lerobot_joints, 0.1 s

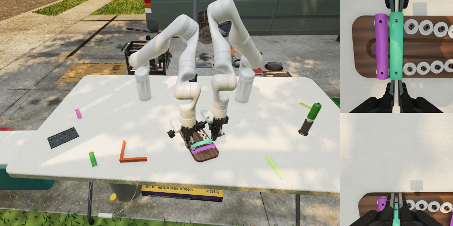R joints 56 55 45 82 -44 61 -67, 528 -23 52, -2 3 -100, -91 -41 0, 6. L joints 52 44 37 105 -39 44 -108, 469 108 52, 2 -3 -100, -91 -41 0, 7. Camera 1209 -29 790, -78 -9 -62, -9 100 -3
{"right_j1.pos": 55.5, "right_j2.pos": 55.2, "right_j3.pos": 44.5, "right_j4.pos": 82.2, "right_j5.pos": -43.7, "right_j6.pos": 60.6, "right_j7.pos": -67.1, "right_grip.pos": 7, "left_j1.pos": 51.8, "left_j2.pos": 43.7, "left_j3.pos": 37.4, "left_j4.pos": 104.5, "left_j5.pos": -39.2, "left_j6.pos": 43.8, "left_j7.pos": -107.6, "left_grip.pos": 8}

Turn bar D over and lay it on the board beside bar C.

{"right_j1.pos": 55.5, "right_j2.pos": 55.3, "right_j3.pos": 44.3, "right_j4.pos": 82.0, "right_j5.pos": -43.9, "right_j6.pos": 60.7, "right_j7.pos": -67.1, "right_grip.pos": 9, "left_j1.pos": 51.8, "left_j2.pos": 43.7, "left_j3.pos": 37.1, "left_j4.pos": 104.5, "left_j5.pos": -39.5, "left_j6.pos": 43.5, "left_j7.pos": -107.4, "left_grip.pos": 10}
